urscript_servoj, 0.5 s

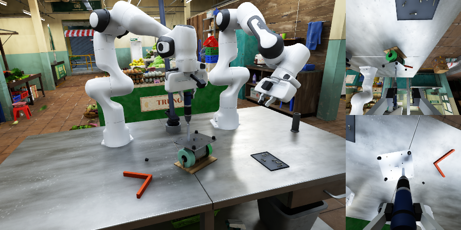R joints 5 -11 35 130 7 59 17, 433 -38 325, 0 0 -100, 31 -95 0, 31. L joints 7 -12 -12 144 42 60 60, 490 302 275, 0 -62 -79, 100 0 -1, 27. Camera 1300 -319 541, -92 23 -31, 25 97 -5
servoj([0.0815, -0.1903, 0.6074, 2.2655, 0.1248, 1.0328, 0.3024]) # right
rq_move(155) # right
servoj([0.1299, -0.2128, -0.2139, 2.5068, 0.7391, 1.0509, 1.0480]) # left
rq_move(169) # left

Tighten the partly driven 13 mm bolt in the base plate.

servoj([0.0815, -0.1910, 0.6074, 2.2638, 0.1241, 1.0355, 0.3028]) # right
rq_move(255) # right
